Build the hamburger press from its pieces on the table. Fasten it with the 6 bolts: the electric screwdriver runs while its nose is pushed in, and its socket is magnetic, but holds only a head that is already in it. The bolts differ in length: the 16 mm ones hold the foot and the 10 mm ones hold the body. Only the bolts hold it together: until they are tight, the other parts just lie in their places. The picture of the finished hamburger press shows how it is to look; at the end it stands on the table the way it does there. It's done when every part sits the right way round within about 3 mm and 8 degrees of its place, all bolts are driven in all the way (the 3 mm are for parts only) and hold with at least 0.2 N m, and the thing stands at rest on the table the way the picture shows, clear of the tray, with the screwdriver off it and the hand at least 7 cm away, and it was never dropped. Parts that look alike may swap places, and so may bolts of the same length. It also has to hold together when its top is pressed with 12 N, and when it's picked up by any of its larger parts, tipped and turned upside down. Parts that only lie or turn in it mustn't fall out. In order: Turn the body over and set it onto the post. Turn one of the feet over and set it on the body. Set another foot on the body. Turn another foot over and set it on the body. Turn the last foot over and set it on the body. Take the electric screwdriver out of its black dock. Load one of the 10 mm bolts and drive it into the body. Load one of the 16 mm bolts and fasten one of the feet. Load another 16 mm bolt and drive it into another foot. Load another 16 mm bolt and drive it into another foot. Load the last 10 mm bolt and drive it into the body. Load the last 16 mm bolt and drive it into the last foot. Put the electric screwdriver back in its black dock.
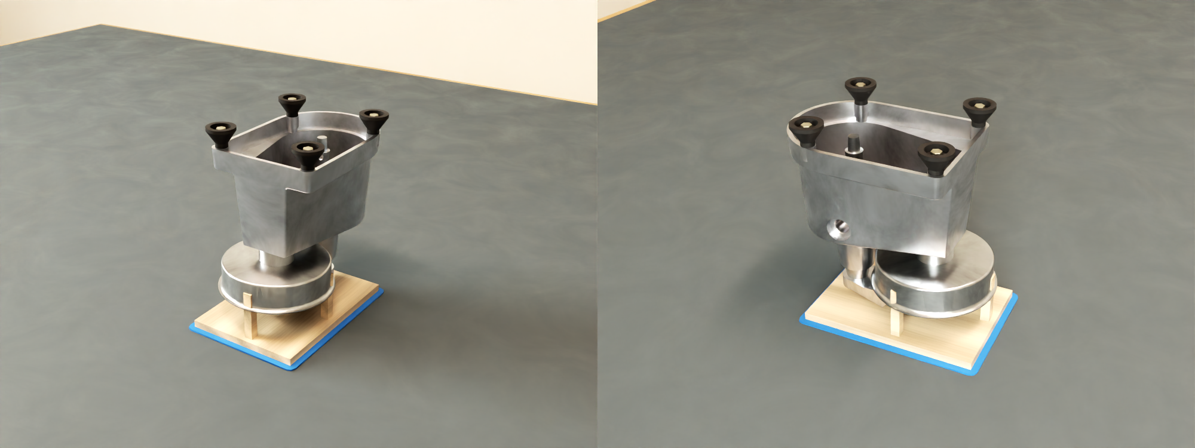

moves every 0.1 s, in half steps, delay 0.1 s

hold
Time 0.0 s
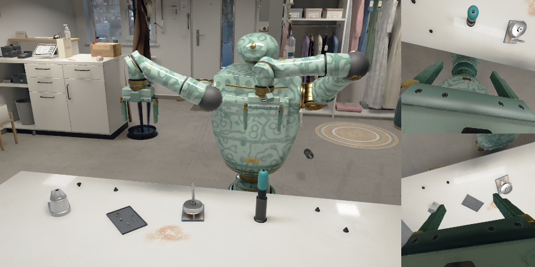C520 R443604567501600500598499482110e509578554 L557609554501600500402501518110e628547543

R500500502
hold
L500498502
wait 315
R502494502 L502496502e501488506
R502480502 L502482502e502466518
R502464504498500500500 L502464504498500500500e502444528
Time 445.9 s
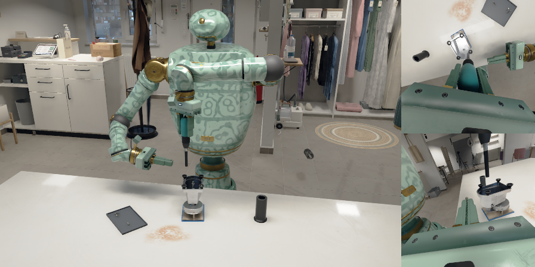C520 R473646564597513481481499402002e405630644 L486609546501600500424501565034e560550545

L452500564
L459500553
L471498540
L482498525
L491498513
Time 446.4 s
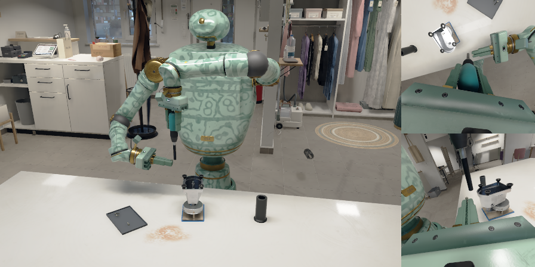C520 R473646564597513481481499402002e405630644 L475610560501600500424501565034e546547549

hold
hold
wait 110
L498498504
L495498508
L493500509
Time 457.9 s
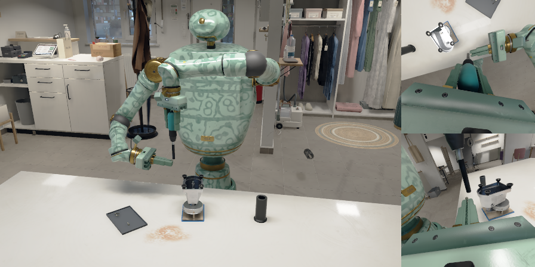C520 R473646564597513481481499402002e405630644 L474610561500600500424501565034e545547549

L493502509
L495502508
L497502508
L497504506
L500504504
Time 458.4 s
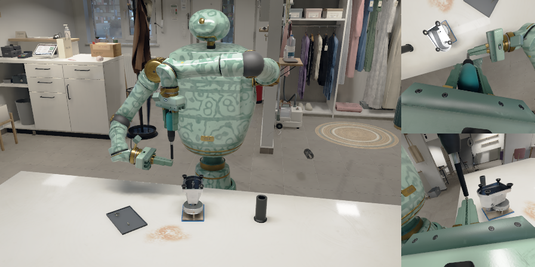C520 R473646564597513481481499402002e405630644 L473611563501600500424501565034e544547550

L502504502
L502504500
L502504500
L500506498
hold
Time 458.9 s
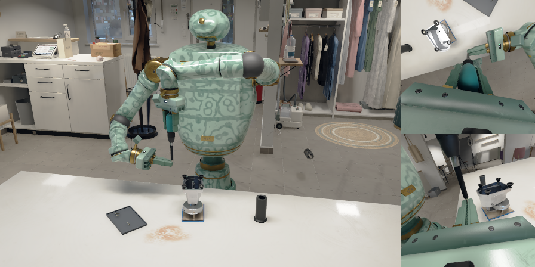C520 R473646564597513481481499402002e405630644 L473612563500600500424500565034e543548550

L504504500
L504504502
L502504504
hold
L498504504
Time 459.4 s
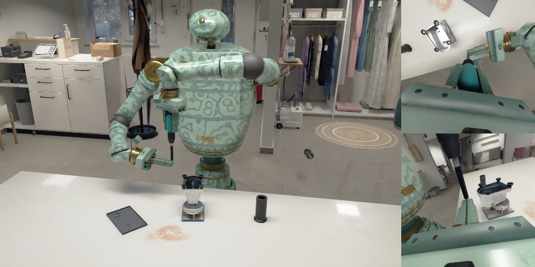C520 R473646564597513481481499402002e405630644 L473612563500600500424500565034e544548549

hold
L500504500
hold
L502504498
L502506500
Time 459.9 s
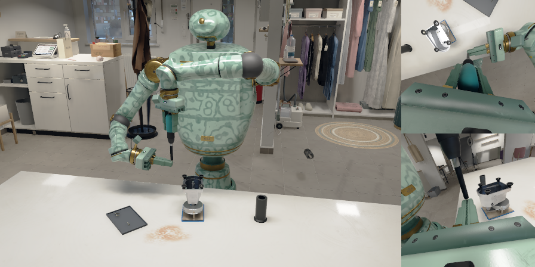C520 R473646564597513481481499402001e405630644 L472613563501600500424501565034e543548550

hold
L500506504
L500506504
R502496500499500494500 L500506502
R502496500497500486500
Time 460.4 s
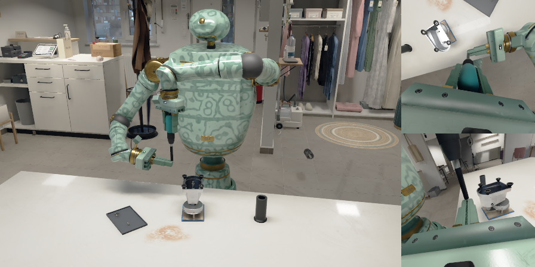C520 R473646564597513481481499402001e405630644 L472613563501600499424501565034e543549550

R502496500496500482500 L500506502
R502496502496500482500 L500504502
R504496502497500488500
hold
R502498500500500498500 L500502500
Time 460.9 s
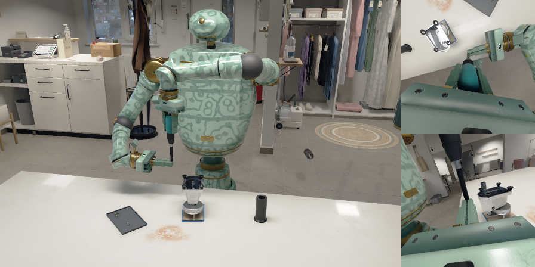C520 R473646564598500480480498402001e409633644 L472613563501600500424501565034e543549550

L500498500500502502500
L500496500
L500496500
L500496500
hold
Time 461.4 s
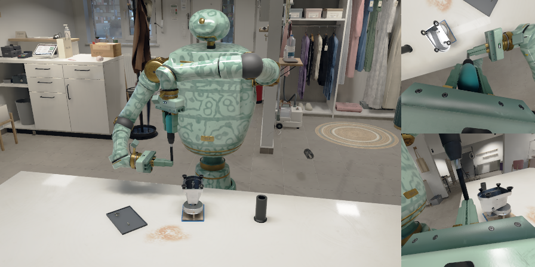C520 R473646564598500480480499402001e409633644 L472613563501600500424501565034e543549550

hold
L500498502
hold
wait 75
R502500500500500500515
R502500500500500500510
